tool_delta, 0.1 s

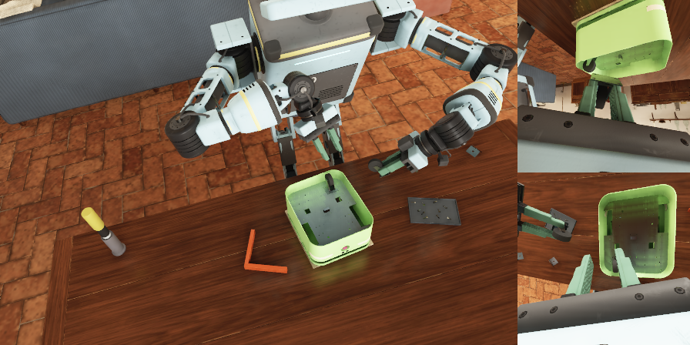R 96 808 722, 37 87 -32, -85 17 -50, 34. L 242 880 705, -74 67 3, -24 -22 -95, 19. Base. Camera 1862, -10 77 63, 99 13 0

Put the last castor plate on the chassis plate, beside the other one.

R505482504503503469500 L500500500500499500481 B500500500
